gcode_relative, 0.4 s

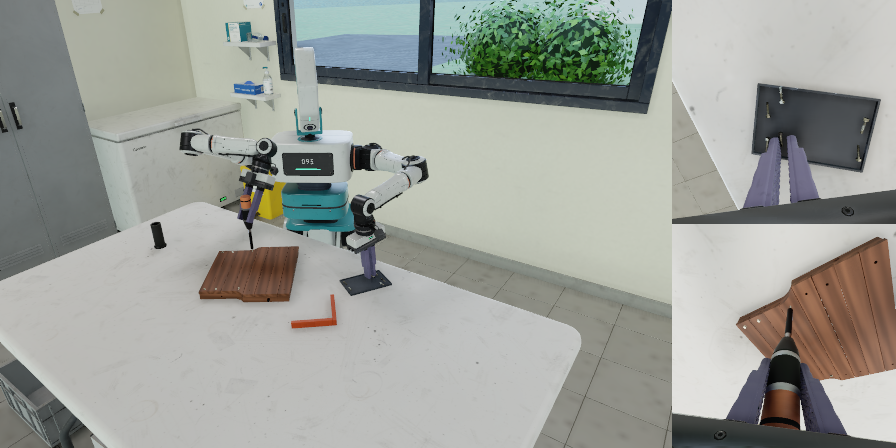R 449 -172 172, 46 -27 -85, 50 87 0, 36. L 536 271 17, -8 7 -99, 71 -70 -11, 10. Base. Camera 1914 384 875, -89 -14 -44, -14 99 -4

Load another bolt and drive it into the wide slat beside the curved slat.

T1 G91 G1 X-0.4 Y-0.4 Z-4.1 A0.0 B0.0 C0.0 S0.0
T2 G91 G1 X0.0 Y0.0 Z0.0 A0.0 B0.0 C0.5 S13.3
